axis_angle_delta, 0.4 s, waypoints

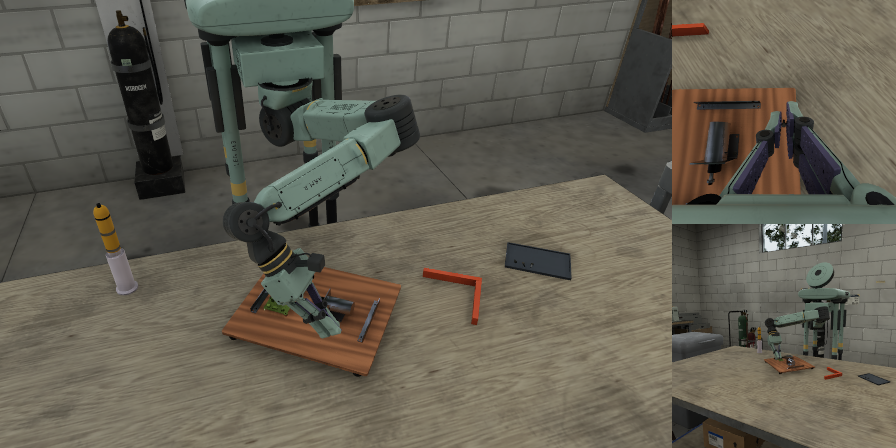R 777 -51 98, 37 48 -80, 79 -61 0, 6. Base. Camera 1392 -207 779, -78 22 -58, 28 96 -1

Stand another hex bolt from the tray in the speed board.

position: -7.2 -3.1 0.0; rotation: -0.80 0.60 -0.04 30.9; gripper: 0.0
base: 0.0 0.0 0.0
